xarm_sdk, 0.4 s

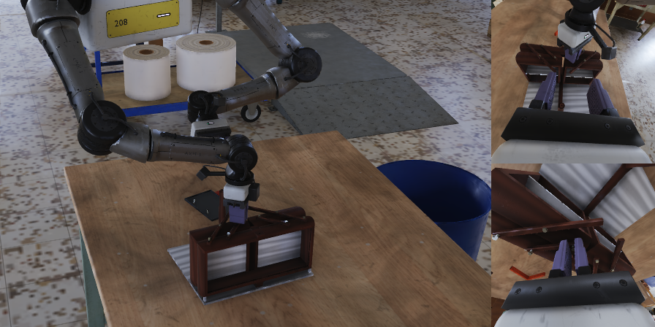R 468 37 183, 0 0 -100, -63 78 0, 10. L 309 84 274, 90 -26 -36, -27 -96 0, 54. Base. Camera 1778 -906 1174, -71 52 -46, 58 81 2
right.set_servo_cartesian([468.4, 37.4, 182.8, -180.0, 0.0, -141.1])
right.set_gripper_position(89)
left.set_servo_cartesian([309.0, 84.4, 273.8, 179.7, -68.9, -15.6])
left.set_gripper_position(488)
base.move(0.0, 0.0, 0.0)

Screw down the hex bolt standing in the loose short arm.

right.set_servo_cartesian([468.5, 37.5, 182.8, -179.8, 0.1, -86.3])
left.set_servo_cartesian([309.1, 84.2, 273.9, 179.6, -68.9, -15.6])
base.move(0.1, 0.2, 0.0)
